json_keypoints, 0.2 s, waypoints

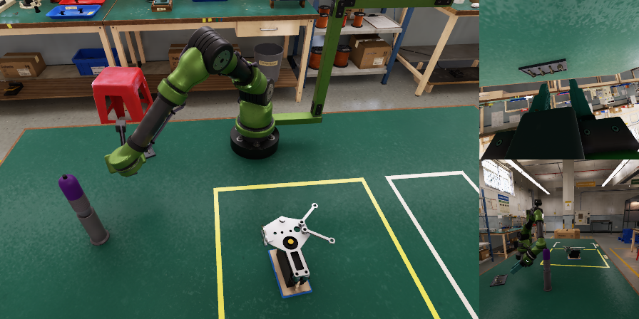R 123 -405 77, -73 -29 -62, 38 -93 0, 34. Camera 801 -128 683, -73 7 -68, 9 100 0
{"arm": {"points": [210.2, -369.7, 150.9, 112.6, -379.8, 76.7, 133.0, -430.0, 76.5]}}

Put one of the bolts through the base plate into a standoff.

{"arm": {"points": [185.2, -380.2, 130.4, 85.1, -393.3, 60.1, 106.2, -443.2, 60.1]}}
